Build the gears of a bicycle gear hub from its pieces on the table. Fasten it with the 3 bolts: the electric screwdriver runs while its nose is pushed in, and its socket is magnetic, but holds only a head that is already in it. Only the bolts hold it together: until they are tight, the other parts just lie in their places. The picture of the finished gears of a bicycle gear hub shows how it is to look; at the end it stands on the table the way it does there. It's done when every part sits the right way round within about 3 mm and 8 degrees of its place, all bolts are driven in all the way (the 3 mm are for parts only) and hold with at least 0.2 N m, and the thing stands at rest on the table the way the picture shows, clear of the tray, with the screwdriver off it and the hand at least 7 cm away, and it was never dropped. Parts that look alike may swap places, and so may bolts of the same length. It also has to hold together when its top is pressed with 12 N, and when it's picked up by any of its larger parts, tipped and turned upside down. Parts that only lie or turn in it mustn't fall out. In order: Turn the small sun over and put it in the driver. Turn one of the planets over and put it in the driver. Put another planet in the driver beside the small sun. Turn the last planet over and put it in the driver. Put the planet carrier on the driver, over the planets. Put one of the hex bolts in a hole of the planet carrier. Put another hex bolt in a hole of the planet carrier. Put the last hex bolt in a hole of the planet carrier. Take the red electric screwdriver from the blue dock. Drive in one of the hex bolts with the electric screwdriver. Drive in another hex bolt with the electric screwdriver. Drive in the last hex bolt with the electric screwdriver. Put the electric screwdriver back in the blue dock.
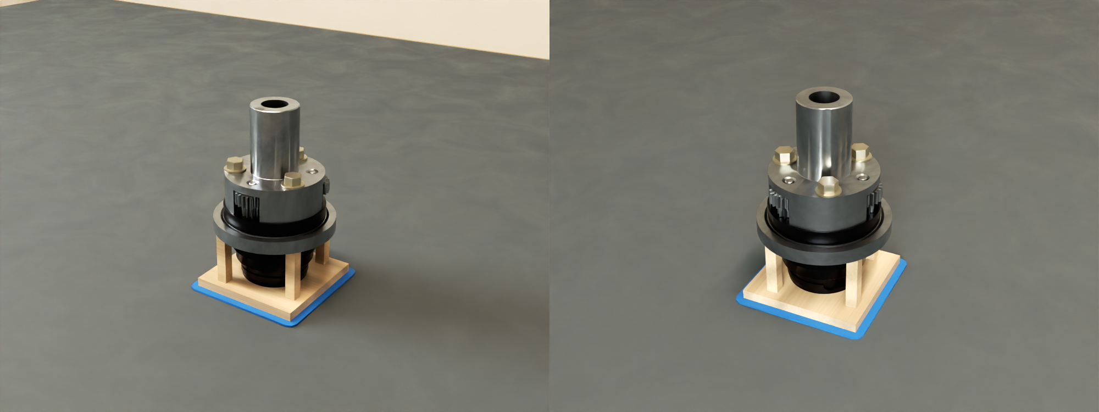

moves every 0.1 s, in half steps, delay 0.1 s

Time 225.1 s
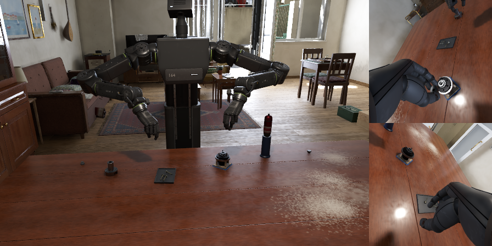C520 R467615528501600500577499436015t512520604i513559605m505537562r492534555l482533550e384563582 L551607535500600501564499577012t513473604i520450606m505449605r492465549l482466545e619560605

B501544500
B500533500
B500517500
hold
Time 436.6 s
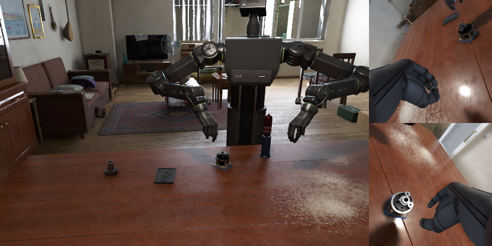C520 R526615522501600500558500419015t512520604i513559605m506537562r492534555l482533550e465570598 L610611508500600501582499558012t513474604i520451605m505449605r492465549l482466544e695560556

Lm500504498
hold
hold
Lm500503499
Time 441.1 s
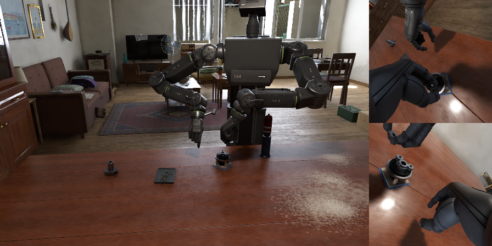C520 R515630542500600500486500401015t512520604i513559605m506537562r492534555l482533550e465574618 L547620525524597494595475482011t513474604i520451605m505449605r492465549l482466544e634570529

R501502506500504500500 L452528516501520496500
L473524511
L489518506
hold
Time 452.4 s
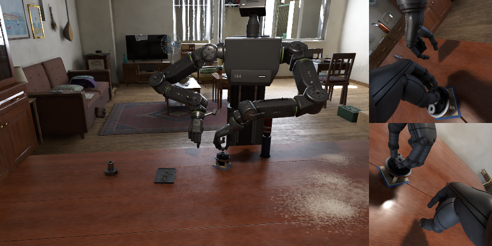C520 R515631543500600500484500401015t512520604i513559605m506537562r492534555l482533550e465574619 L540628527499600499597501476012t513474604i520451605m505449605r492465549l482466545e635577534

L502504502500496500500t500495499m500503499
L502504502502496500500
L500502500508492499500
L500502500514490500500
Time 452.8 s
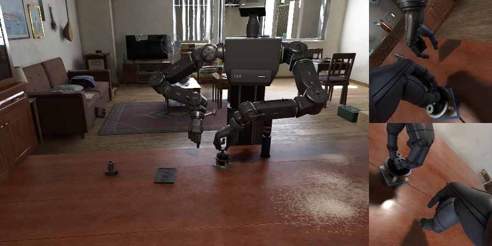C520 R515631543500600500484500401015t512520604i513559605m506537562r492534555l482533550e465574619 L540629527499600501598501478012t513474604i520451605m505449605r492465550l482466545e635578534

L502500500518488499500
L502500500518490499500i499502500
L502500500514504500500
L502500500508520501500
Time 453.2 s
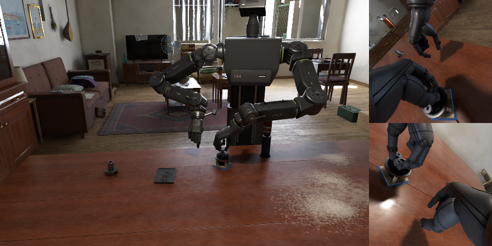C520 R515631543500600500484500401015t512520604i513559605m506537562r492534555l482533550e465574619 L540629527499600509599502484012t513475604i520451605m505449605r492465550l482466545e635579535

L502500502503532504500i500503499
L502498502501532504500
L502498502500512502500
L500498502500490500500
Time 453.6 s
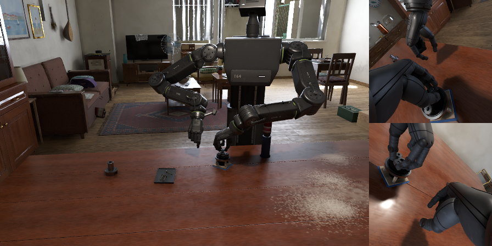C520 R515631543500600500484500401015t512520604i513559605m506537562r492534555l482533550e465574619 L540630527500599512596504471012t513475604i520451606m505449605r492465550l482466545e632579535

L500498502500472498500
L502500502499470496500
L502500502500488500500
L502500502500510502500e493494495
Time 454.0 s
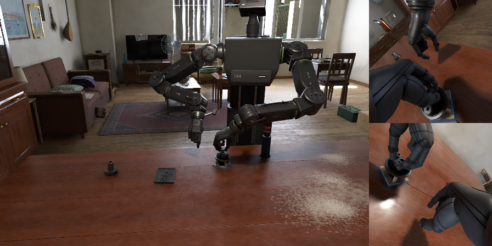C520 R515631543500600500484500401015t512520604i513559605m506537562r492534555l482533550e465574619 L540630527500599512598503481012t513475604i520451606m505449605r492465550l482466545e634579535

L502500502501528504500
L502498502501530504500
L502498502500512502500
L502498502498490500500
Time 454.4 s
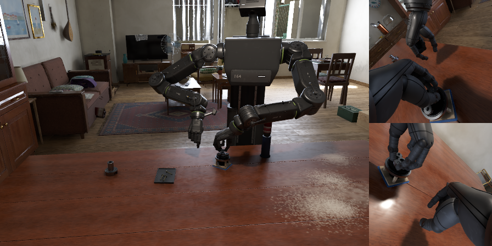C520 R515631543500600500484500401015t512520604i513559605m506537562r492534555l482533550e465574619 L540630527500599513596504471012t513475604i520451606m505449605r492465550l482466545e632578534

L503498504499472496500
L503498504499468496500
L502500502500488498500
L502500502500510502500i499503499
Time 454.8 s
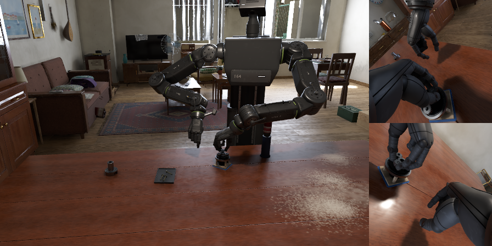C520 R515631543500600500484500401015t512520604i513559605m506537562r492534555l482533550e465574619 L540630527500599512598503480010t513473604i520452605m505450605r492465550l482466545e634578534

L502500502501528504500
L502500502501532504500t500498500
L502500502500512502500
L502500502500490500500m500502499
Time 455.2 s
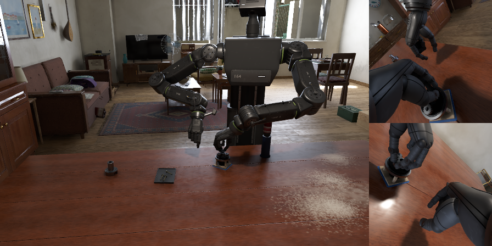C520 R515631543500600500484500401015t512520604i513559605m506537563r492534555l482533550e465574619 L540630527500599512595504469005t514470603i519454605m505451605r492465550l482466545e632578534

L502500502500472498500
L502500502497468496500i500501500e518496497
L502500502494482499500
L503500504490500500500
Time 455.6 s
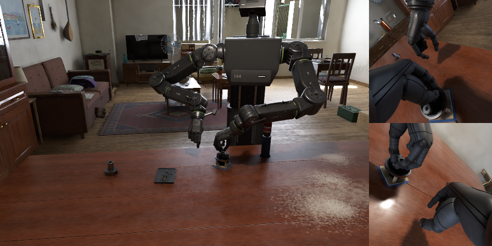C520 R515631543500600500484500401015t512520604i513559605m506537563r492534555l482533550e465574619 L540630527499599512598503480004t513469604i519455604m505451605r492465550l482466545e634578534

L503500504486514502500m500503499
L503500504486518502500
L503500504490514502500
hold
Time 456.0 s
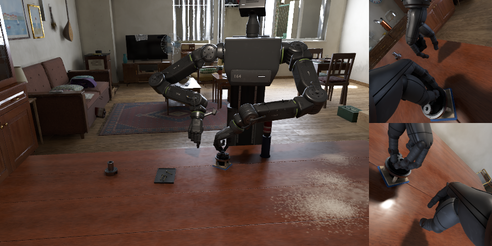C520 R515631543500600500484500401015t512520604i513559605m506537563r492534555l482533550e465574619 L540630527499600506597502477004t514469604i519456604m505451605r492465550l482466545e634577534

hold
hold
hold
hold
hold
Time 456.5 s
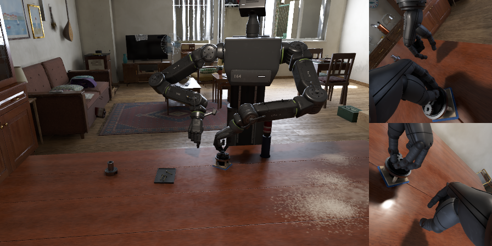C520 R515631543500600500484500401015t512520604i513559605m506537563r492534555l482533550e465574619 L540630527499600504596502474003t514469604i519456604m505451605r492465550l482466545e634577533

hold
Li500499500m500502499
Lt499503500i501495501m500498500r500501503l500501502
Lt499506501i501490501m500495500r500501504l500501504
Lt499507501i501490501m500494500r500501504
Lt499507501i500493500r500501503l500501503
Lt499505500
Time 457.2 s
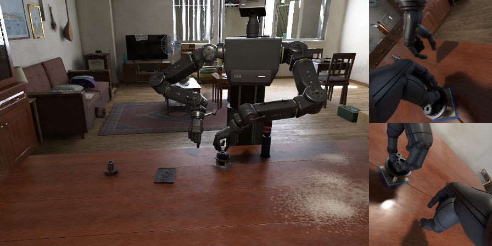C520 R515631543500600500484500401015t512520604i513559605m506537563r492534555l482533550e465574619 L540630527499600504596502474016t513475604i520447605m505446605r492466554l482467549e634577534

Lt500502500i500499500r500500501
Lt500499500
Lt500499500
hold
L502496502
L502494502
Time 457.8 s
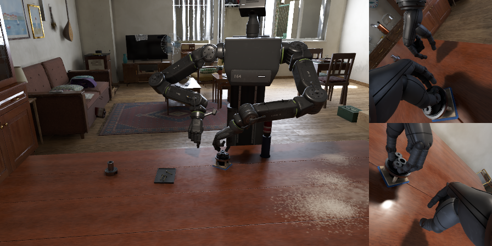C520 R515631543500600500484500401015t512520604i513559605m506537563r492534555l482533550e465574619 L540630527499600504596502474020t513477604i520445605m505444605r492466556l482468550e634577534

L502488500
L501484496
L501480492
L498480488
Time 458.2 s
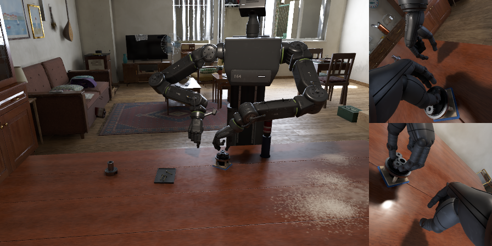C520 R515631543500600500484500401015t512520604i513559605m506537563r492534555l482533550e465574619 L540629527499600504596502474019t513477604i520445605m505444605r492466556l482468550e634577533

L498482488
L498486488
hold
hold
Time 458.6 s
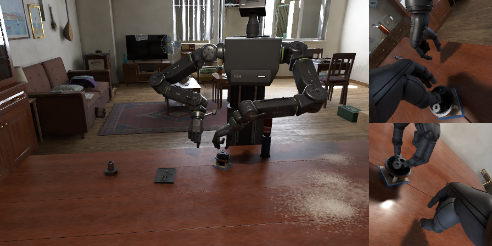C520 R515631543500600500484500401015t512520604i513559605m506537563r492534555l482533550e465574619 L540626525499600504596502474019t513477604i520445605m505444605r492466556l482468550e634575532

L502496500
hold
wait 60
L502494502
L500490502
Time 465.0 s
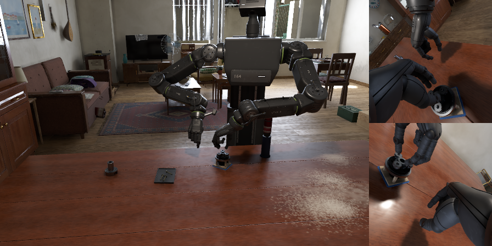C520 R515631543500600500484500401015t512520604i513559605m506537563r492534555l482533550e465574619 L540625524499600504596502474019t513477604i520445605m505444605r492466556l482468550e633575532

L502480502
L502472502
L502466502
L503464504
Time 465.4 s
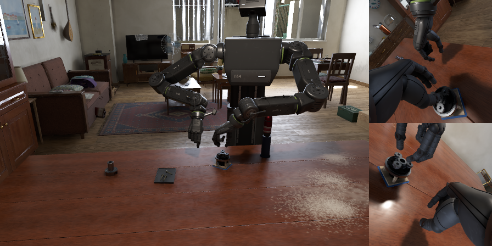C520 R515631543500600500484500401015t512520604i513559605m506537563r492534555l482533550e465574619 L540623524499600504596502474019t513477604i520445605m505444605r492466556l482468550e634574532

L502470502
L500478502
hold
L502492502
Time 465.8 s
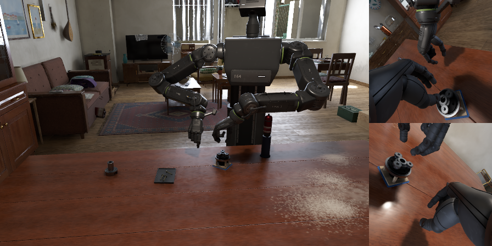C520 R515631543500600500484500401015t512520604i513559605m506537563r492534555l482533550e465574619 L540618524499600504596502474019t513477604i520445605m505444605r492466556l482468550e634572531

L502496502
hold
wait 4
B499498501
B497490506
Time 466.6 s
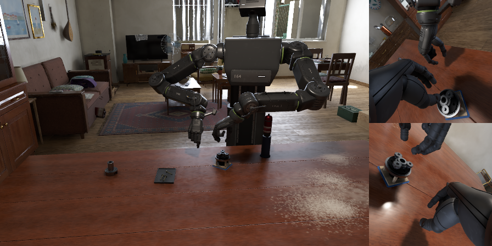C520 R515631543500600500484500401015t512520604i513559605m506537563r492534555l482533550e465574619 L539618524499600504596502474019t513477604i520445605m505444605r492466556l482468550e634572530

B494479513
B491468520
B488458526
B486450530
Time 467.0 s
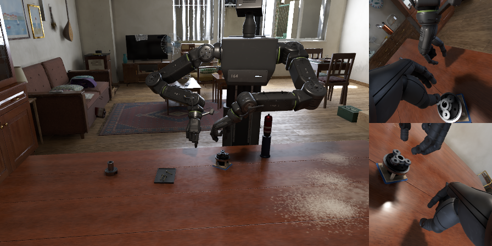C520 R511631544499600500487500401015t512520604i513559605m506537563r492534555l482533550e457574618 L536618526499600504597502477019t513477604i520445605m505444605r492466556l482468550e630572536

B485444534
B485442536
B485442536
B485444534
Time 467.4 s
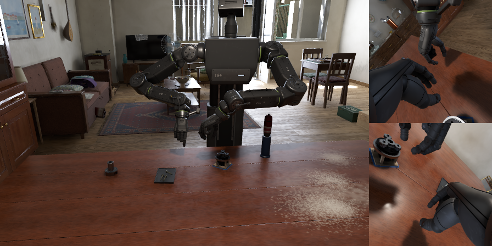C520 R496631547500600500497500400015t512520604i513559605m506537563r492534555l482533550e437574615 L523618532499600503599502487019t513477604i520445605m505444605r492466556l482468550e616572550

B486448531
B488456527
B490465521
B493476515
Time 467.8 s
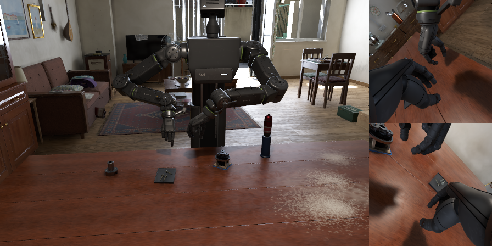C520 R482631548500600500507500400015t512520604i513559605m506537563r492534555l482533550e417574610 L510618535499600503600502496019t513477604i520445605m505444605r492466556l482468550e602572563

B497488508
hold
hold
hold
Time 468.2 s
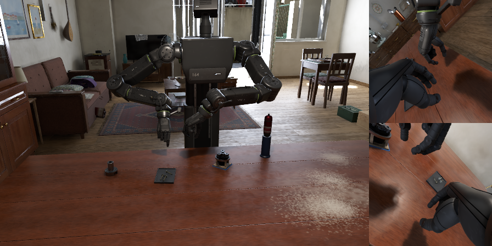C520 R479631547500600500509500400015t512520604i513559605m506537563r492534555l482533550e411574608 L508618536498600503600502499019t513477604i520445605m505444605r492466556l482468550e598572566

hold
hold
hold
hold
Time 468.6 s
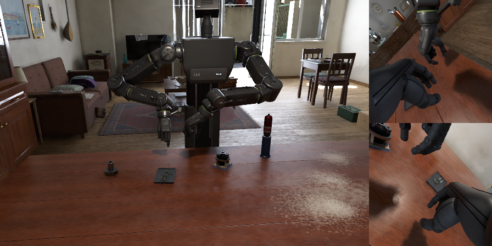C520 R479631548500600500509500400015t512520604i513559605m506537563r492534555l482533550e411574608 L507618536498600503600502499019t513477604i520445605m505444605r492466556l482468550e597572566

hold
hold
hold
hold
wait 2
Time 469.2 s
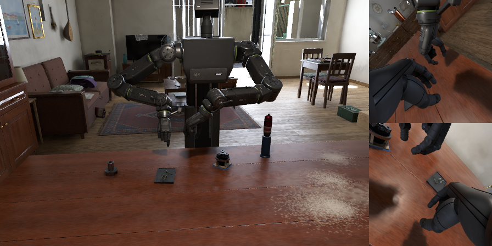C520 R479631548500600500509500400015t512520604i513559605m506537563r492534555l482533550e411574608 L508618536498600503600502499019t513477604i520445605m505444605r492466556l482468550e598572566

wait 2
Rt500499500i500502500
Rt500492502i501509502m499500510
Rt500482502i503519502m498511529
Rt500475499i504525499m499537539
Rt500477497i505520497m500549530
Ri505511497m502539513
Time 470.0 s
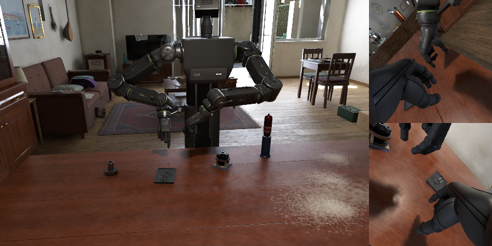C520 R479631548500600500509500400046t512504606i515578607m504548592r492534555l482533550e411574608 L508618536498600503600502499019t513477604i520445605m505444605r492466556l482468550e598572566

Rm501521502
hold
hold
Ri500501500
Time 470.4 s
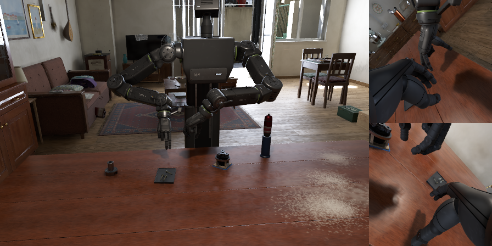C520 R479631548500600500509500400081t512489603i520589604m505589606r492534555l482533550e411574608 L508618536498600503600502499019t513477604i520445605m505444605r492466556l482468550e598572566

hold
hold
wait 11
R498498500t500504501i500496501m500497499
R489496494500496500500t500509501i500491501m500491499
